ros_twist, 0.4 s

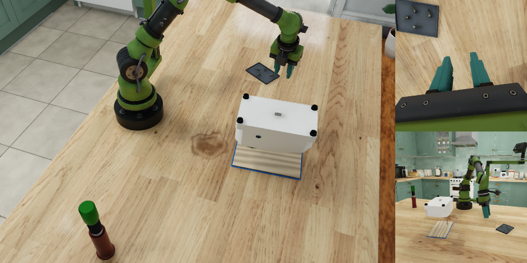R 446 245 124, 4 21 -98, 98 -20 -1, 33. Camera 497 -789 904, -22 63 -74, 94 34 0

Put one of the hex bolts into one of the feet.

twist: {linear: {x: -0.087, y: 0.167, z: -0.098}, angular: {x: 0.79, y: 0.00, z: 0.83}}
gripper: {position: 0.033}
